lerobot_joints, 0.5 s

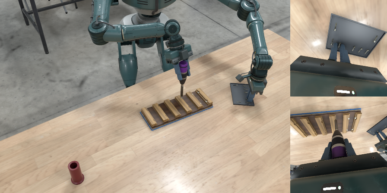R joints 77 15 -80 95 -124 81 -126, 520 33 161, 43 19 -88, -40 92 0, 36. L joints 77 39 -95 53 -90 73 -91, 581 352 15, 1 0 -100, -96 27 -1, 10. Torso joints 357. Base. Camera 1403 -338 949, -70 16 -70, 22 98 1
{"right_j1.pos": 77.4, "right_j2.pos": 15.3, "right_j3.pos": -79.9, "right_j4.pos": 94.6, "right_j5.pos": -124.0, "right_j6.pos": 81.0, "right_j7.pos": -125.8, "right_grip.pos": 33, "left_j1.pos": 76.6, "left_j2.pos": 38.5, "left_j3.pos": -95.3, "left_j4.pos": 52.7, "left_j5.pos": -90.0, "left_j6.pos": 72.9, "left_j7.pos": -91.3, "left_grip.pos": 10, "t1.pos": 356.9, "forward.pos": 0.0, "left.pos": 0.0, "turn_left.pos": 0.0}

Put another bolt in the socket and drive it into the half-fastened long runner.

{"right_j1.pos": 78.6, "right_j2.pos": 12.2, "right_j3.pos": -79.3, "right_j4.pos": 88.0, "right_j5.pos": -119.8, "right_j6.pos": 82.5, "right_j7.pos": -129.5, "right_grip.pos": 0, "left_j1.pos": 76.4, "left_j2.pos": 38.5, "left_j3.pos": -95.3, "left_j4.pos": 52.7, "left_j5.pos": -90.0, "left_j6.pos": 72.6, "left_j7.pos": -91.5, "left_grip.pos": 9, "t1.pos": 356.8, "forward.pos": 0.1, "left.pos": 0.1, "turn_left.pos": 0.0}
